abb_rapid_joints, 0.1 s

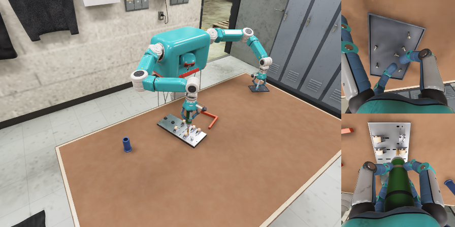R joints 65 65 -54 93 -94 96 -15, 494 -355 168, -1 -3 -100, -58 -82 3, 28, tips 0 -21 122, 22 0 122, 0 20 123, -19 0 122. L joints 56 79 -76 87 -88 64 -137, 448 499 26, 0 0 -100, -91 -41 0, 10, tips 0 11 111, 96 0 108, 0 -12 111, -97 0 108. Torso joints 412. Base. Camera 1071 -954 895, -60 48 -65, 63 78 0
T_ROB_R: MoveAbsJ [64.8,65.2,-53.5,92.8,-94.4,96.4,-15.2], vmax, fine, tool0;
T_ROB_R: g_MoveTo 27.6;
T_ROB_R: Set_thumb [0.0,-21.4,121.6];
T_ROB_R: Set_index [21.6,0.0,122.0];
T_ROB_R: Set_middle [0.0,19.6,123.0];
T_ROB_R: Set_ring [-19.3,0.0,121.9];
T_ROB_L: MoveAbsJ [56.0,79.3,-76.0,86.5,-88.4,64.4,-136.7], vmax, fine, tool0;
T_ROB_L: g_MoveTo 9.7;
T_ROB_L: Set_thumb [0.0,11.4,111.2];
T_ROB_L: Set_index [96.2,0.0,108.4];
T_ROB_L: Set_middle [0.0,-11.7,111.1];
T_ROB_L: Set_ring [-96.5,0.0,108.3];
Set_torso [411.7];
Set_base [0.0,0.0,0.0];

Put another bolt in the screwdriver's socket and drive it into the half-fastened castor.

T_ROB_R: MoveAbsJ [64.6,65.1,-53.6,92.8,-94.7,96.1,-15.1], vmax, fine, tool0;
T_ROB_R: g_MoveTo 12.8;
T_ROB_R: Set_thumb [0.0,9.6,100.5];
T_ROB_R: Set_index [-21.4,-5.0,84.0];
T_ROB_R: Set_middle [1.0,-21.5,88.9];
T_ROB_R: Set_ring [21.7,-5.0,86.9];
T_ROB_L: g_MoveTo 9.6;
T_ROB_L: Set_thumb [0.0,11.6,111.3];
T_ROB_L: Set_index [96.8,0.0,108.8];
T_ROB_L: Set_middle [0.0,-11.0,111.0];
T_ROB_L: Set_ring [-96.0,0.0,108.8];
